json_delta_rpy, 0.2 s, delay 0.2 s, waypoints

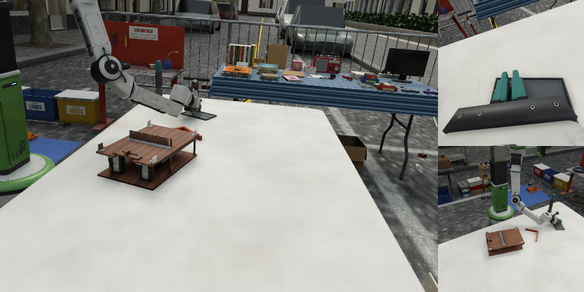R 751 312 789, 21 86 -47, 97 -23 0, 10. Base. Camera 1058 -1394 1266, -10 93 -36, 99 13 7

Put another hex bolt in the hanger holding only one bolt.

{"arm": {"position": {"x": -0.1, "y": 1.2, "z": -5.8}}, "base": {"forward": 0.0, "left": -0.1, "turn_left": 0.0}}
